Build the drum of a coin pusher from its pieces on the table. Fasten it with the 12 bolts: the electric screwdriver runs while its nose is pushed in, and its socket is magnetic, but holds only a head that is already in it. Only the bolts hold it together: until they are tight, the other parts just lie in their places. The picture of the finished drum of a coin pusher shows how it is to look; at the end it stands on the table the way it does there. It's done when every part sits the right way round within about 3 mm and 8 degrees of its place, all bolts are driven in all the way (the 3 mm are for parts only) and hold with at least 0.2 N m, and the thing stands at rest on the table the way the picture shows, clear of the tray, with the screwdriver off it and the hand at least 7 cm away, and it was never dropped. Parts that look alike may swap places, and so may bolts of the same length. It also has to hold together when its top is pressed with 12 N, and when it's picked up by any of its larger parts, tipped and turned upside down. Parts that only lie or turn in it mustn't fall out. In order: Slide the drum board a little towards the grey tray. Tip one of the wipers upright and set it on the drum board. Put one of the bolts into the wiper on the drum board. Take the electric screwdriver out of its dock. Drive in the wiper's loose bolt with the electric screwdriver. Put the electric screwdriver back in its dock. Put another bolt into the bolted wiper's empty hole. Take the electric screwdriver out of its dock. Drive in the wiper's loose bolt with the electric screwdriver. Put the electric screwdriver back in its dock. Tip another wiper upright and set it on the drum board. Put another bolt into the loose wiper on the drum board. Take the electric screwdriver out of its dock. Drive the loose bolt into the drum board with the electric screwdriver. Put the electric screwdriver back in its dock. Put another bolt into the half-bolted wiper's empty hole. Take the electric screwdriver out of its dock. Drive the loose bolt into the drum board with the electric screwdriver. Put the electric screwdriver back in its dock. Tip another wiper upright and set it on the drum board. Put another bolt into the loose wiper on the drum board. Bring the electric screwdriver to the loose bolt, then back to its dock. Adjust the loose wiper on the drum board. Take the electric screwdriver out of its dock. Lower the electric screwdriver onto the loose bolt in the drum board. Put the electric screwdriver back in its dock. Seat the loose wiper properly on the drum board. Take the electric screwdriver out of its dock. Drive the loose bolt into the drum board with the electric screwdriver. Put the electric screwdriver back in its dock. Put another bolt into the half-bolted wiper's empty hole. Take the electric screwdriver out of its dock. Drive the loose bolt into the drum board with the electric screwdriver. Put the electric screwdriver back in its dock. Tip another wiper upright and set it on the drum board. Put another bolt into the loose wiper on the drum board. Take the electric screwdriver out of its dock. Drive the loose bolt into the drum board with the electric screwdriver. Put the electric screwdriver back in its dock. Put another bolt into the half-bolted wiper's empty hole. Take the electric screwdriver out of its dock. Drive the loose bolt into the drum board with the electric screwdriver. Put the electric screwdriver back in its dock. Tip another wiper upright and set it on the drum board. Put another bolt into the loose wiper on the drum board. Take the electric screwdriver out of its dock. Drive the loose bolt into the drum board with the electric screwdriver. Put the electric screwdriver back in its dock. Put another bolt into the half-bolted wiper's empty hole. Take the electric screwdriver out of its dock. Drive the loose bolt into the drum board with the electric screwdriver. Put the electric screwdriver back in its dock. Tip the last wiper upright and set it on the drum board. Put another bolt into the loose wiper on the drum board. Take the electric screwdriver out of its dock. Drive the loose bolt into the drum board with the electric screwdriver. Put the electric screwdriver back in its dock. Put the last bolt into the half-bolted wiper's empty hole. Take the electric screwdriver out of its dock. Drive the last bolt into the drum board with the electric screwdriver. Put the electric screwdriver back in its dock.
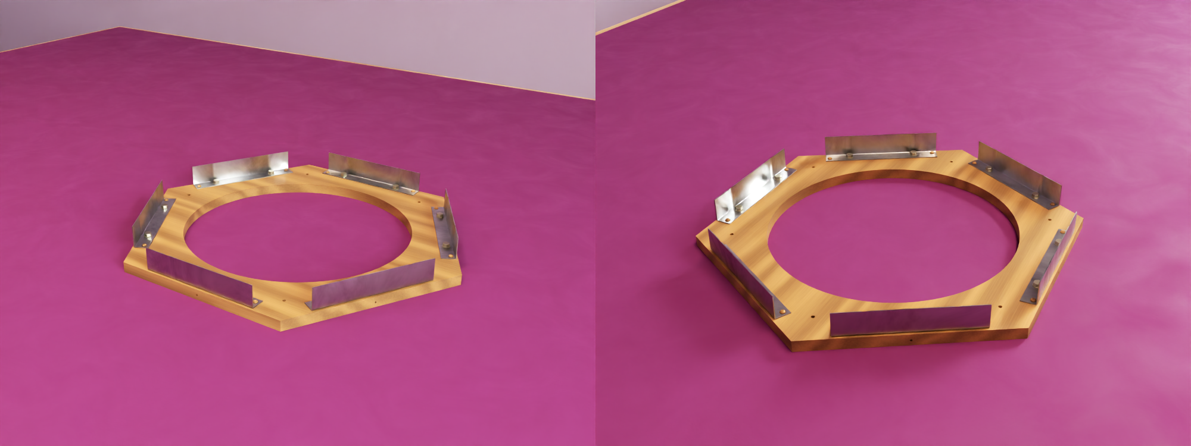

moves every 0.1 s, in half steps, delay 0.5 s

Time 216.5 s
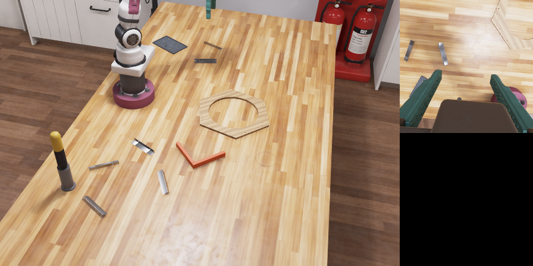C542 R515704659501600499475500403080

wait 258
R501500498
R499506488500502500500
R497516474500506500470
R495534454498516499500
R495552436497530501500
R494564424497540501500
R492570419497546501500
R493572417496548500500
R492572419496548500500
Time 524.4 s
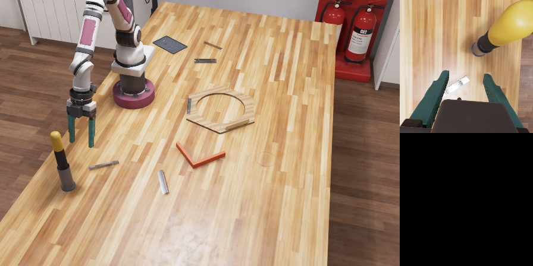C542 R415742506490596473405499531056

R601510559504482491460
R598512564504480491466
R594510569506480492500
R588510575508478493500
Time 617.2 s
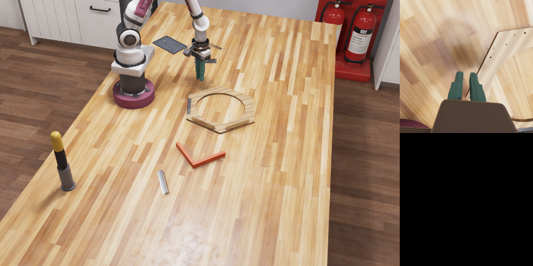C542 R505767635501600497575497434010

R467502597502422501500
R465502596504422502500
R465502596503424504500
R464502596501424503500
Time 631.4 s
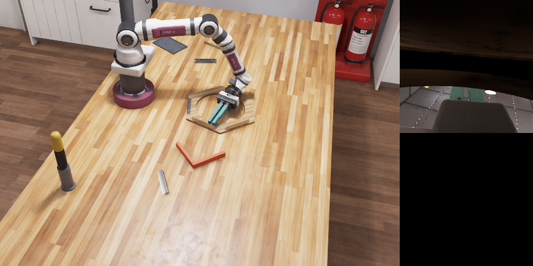C542 R516772567448523418584500446006

R500502500
R500504500
R500504500
R502504501
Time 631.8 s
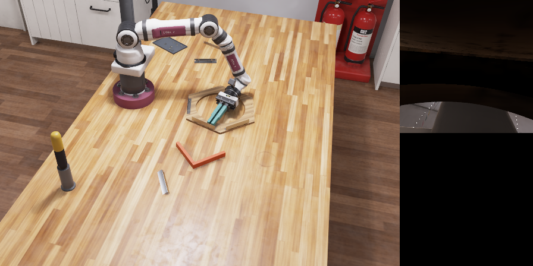C542 R515772567448523418584500446006

hold
R502504501
R500504500
R500504500
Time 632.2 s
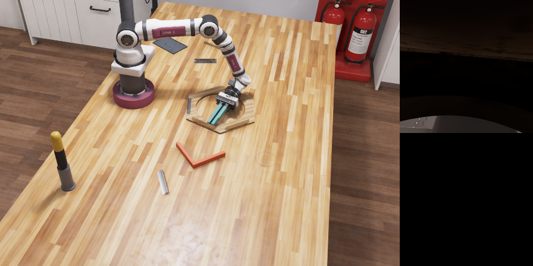C542 R515773567448523418584500446006

hold
hold
hold
hold
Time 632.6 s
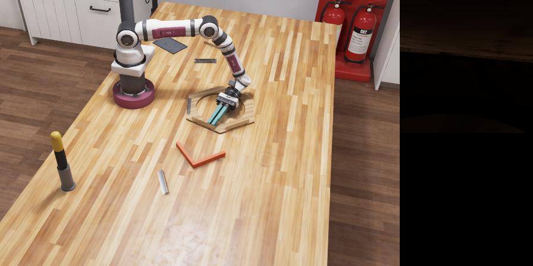C542 R516774567448523418584500446006

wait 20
R498502499
hold
hold
R499502497
hold
R500502500
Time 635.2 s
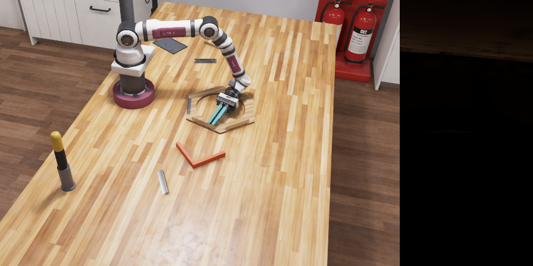C542 R516774567448523418584500446006

hold
hold
hold
hold
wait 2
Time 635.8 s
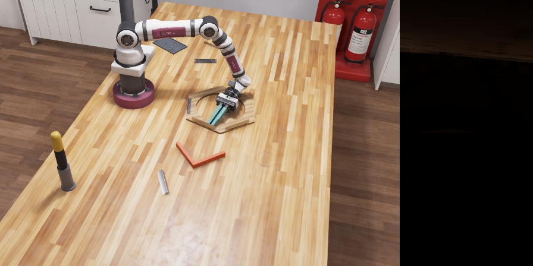C542 R515774567448523418584500446006

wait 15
R500500500
hold
hold
hold
hold
hold
hold
hold
hold
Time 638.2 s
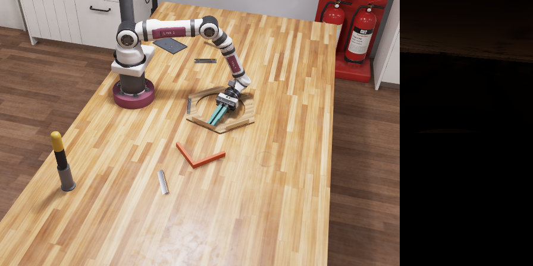C542 R515774567448523418584500446006

R500500500500500500515
R500500500500500500505
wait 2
R501496503
R506490507
R507480512500500500511
R507468512
R506464510
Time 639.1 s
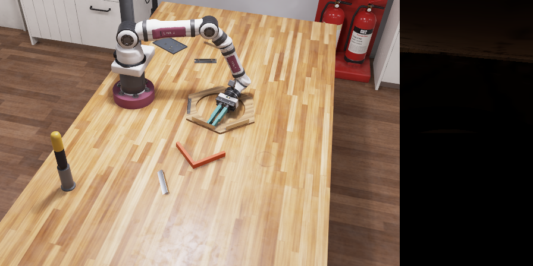C542 R515774567448523418584500446011

R506470507
R504480506
hold
hold
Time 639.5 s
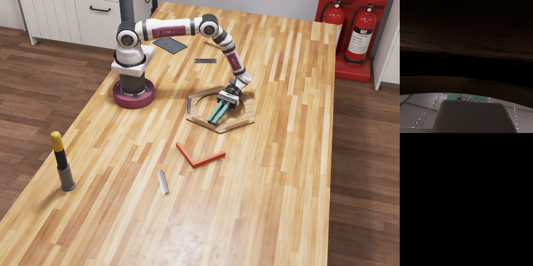C542 R517770569448524418585500447018

hold
hold
hold
hold
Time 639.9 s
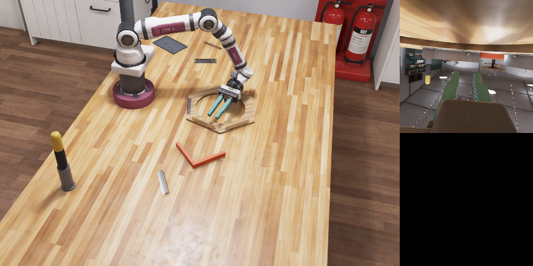C542 R517765570448524418585500447022

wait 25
R489494495
R477486487501502498500
R454480476505514494500
R433476464510528487534
R416474458513542477500
R410474455514554471500
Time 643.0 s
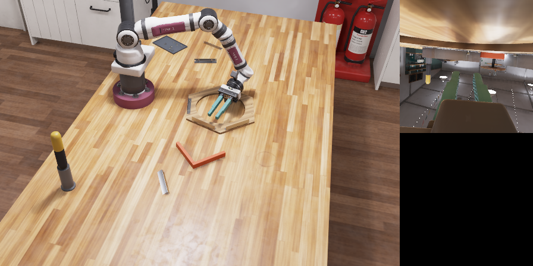C542 R517765570448523418584500446022

R409476455514560467500
R409476455513562464500
R410476455507562461500
R412478456503562461500
